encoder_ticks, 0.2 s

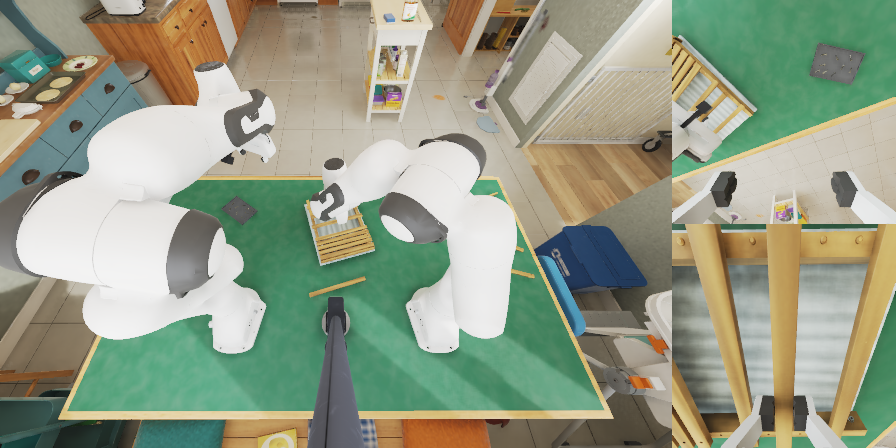R joints 71 28 -27 129 21 29 -78, 457 -2 831, 2 -3 -100, 96 27 1, 15. L joints -40 -27 44 137 23 63 -34, 502 286 1103, 3 -4 -100, 43 90 -3, 80. Head 0 60. Camera -93 0 1656, 50 0 -87, 0 -100 0
2858,2363,1744,3513,2291,2373,1165,15,1596,1746,2551,3602,2311,2768,1660,80,2047,2731

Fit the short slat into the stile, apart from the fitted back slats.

2856,2366,1748,3512,2294,2371,1164,11,1613,1712,2539,3628,2302,2789,1646,80,2047,2732
